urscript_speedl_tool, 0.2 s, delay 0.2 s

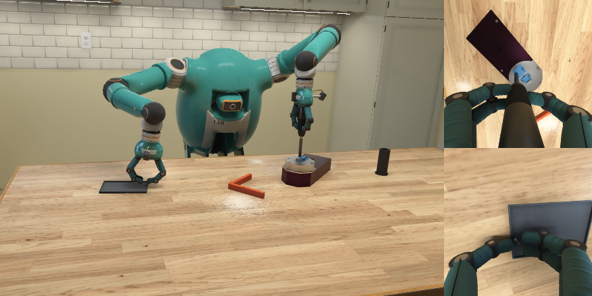R -233 513 1330, -13 99 -1, -99 -13 -10, 12, tips 0 -15 129, 12 14 131, -12 14 131. L 290 349 1464, 2 100 -3, 24 -3 -97, 19, tips 0 20 128, 12 -17 129, -12 -14 129. Base. Camera 527, 1 28 96, 100 -4 0

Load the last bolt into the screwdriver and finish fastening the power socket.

speedl(in_tool([-0.001, -0.002, 0.014, 0.00, 0.00, 0.00]), a=5) # right
rq_move(230) # right
set_thumb([0.000, 0.000, 0.000]) # right
set_index([0.000, 0.000, 0.000]) # right
set_middle([0.000, 0.000, 0.000]) # right
speedl(in_tool([0.000, 0.000, 0.000, 0.00, 0.00, 0.00]), a=5) # left
rq_move(247) # left
set_thumb([0.000, 0.000, 0.000]) # left
set_index([0.000, 0.000, 0.000]) # left
set_middle([0.000, 0.000, 0.000]) # left
set_base([0.000, 0.000, 0.00])
